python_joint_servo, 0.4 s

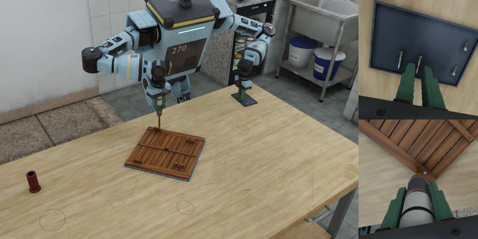R joints 94 76 -85 135 -101 85 58, 334 -322 172, 1 0 -100, 2 -100 0, 31. L joints 73 65 -91 129 -125 74 154, 306 276 29, 0 0 -100, 100 -10 0, 12. Torso joints 461. Base. Camera 1628 -1096 1143, -67 47 -57, 56 83 3
right.servo_j([1.635, 1.331, -1.487, 2.358, -1.764, 1.484, 1.018])
right.gripper.move(0.031)
left.servo_j([1.276, 1.128, -1.592, 2.251, -2.175, 1.295, 2.685])
left.gripper.move(0.012)
torso.move(0.461)
base.move(0.000, 0.000, 0.000)

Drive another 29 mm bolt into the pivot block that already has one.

right.servo_j([1.634, 1.334, -1.486, 2.364, -1.766, 1.479, 1.021])
right.gripper.move(0.001)
